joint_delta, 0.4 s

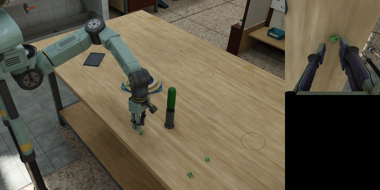R joints 0 108 97 103 73 80 -24, 539 -390 48, 0 0 -100, -97 -24 0, 30. Torso joints 580. Base. Camera -6 -1103 927, 48 62 -62, 79 -62 0

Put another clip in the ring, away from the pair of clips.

R508499526508506474358500
